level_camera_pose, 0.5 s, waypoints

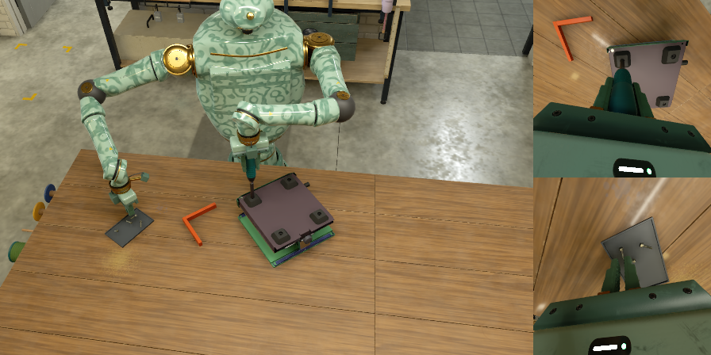R -524 1339 1099, 0 100 -1, 64 0 -77, 9. L -83 1116 1087, -1 100 0, 97 1 22, 31. Base. Camera 1385, -2 73 68, 100 3 0
R369835525500600499564500423009 L479779522499600500597501522031 B500500500

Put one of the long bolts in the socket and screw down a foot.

R369835525500600499564500423010 L480779522499600500597501522021
